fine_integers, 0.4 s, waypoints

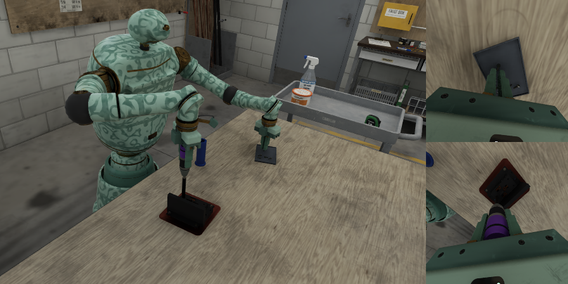R 532 -262 203, 0 0 -100, 88 -48 -1, 35. L 598 278 29, 0 1 -100, 98 -18 0, 7. Base. Camera 1030 -970 784, -43 75 -50, 84 53 9
53188,-26168,20333,-26948,-16042,36,3498,59789,27804,2907,-24044,-20138,-100,659,0,0,0

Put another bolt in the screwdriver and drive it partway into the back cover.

53204,-26147,24925,-26950,-16045,33,2533,59849,27946,1585,-24003,-20199,-108,829,-6,-1,-1
